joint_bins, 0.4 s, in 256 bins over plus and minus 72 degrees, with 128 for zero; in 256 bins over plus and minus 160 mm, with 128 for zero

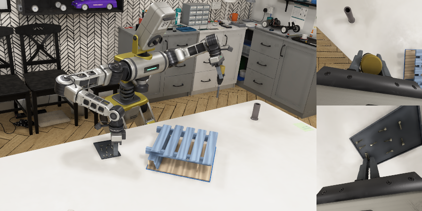R joints 69 94 -85 118 -96 76 152, 311 -419 19, 0 0 -100, -80 60 0, 6. L joints 126 65 -93 122 -85 102 -105, 394 285 284, 39 15 -91, 34 -94 -1, 36. Torso joints 306. Base. Camera 1391 -1341 944, -61 67 -42, 72 69 7

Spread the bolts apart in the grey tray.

127 130 128 135 126 127 121 9 128 128 128 128 128 128 128 61 128 128 128 128
